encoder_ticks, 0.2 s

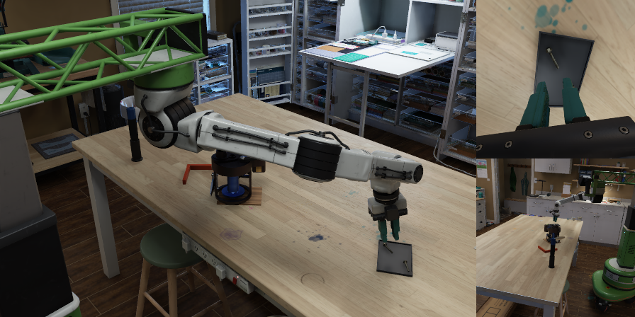R joints 76 87 -113 69 -93 61 -50, 778 -393 73, 9 -15 -99, 73 -67 17, 23. Torso joints 420. Base. Camera -337 -894 896, 64 63 -44, 69 -72 -2
2909,3039,760,2834,990,2745,1474,23,420,0,0,2048

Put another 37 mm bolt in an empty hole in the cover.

2907,2998,770,2727,1021,2736,1399,20,420,0,0,2048
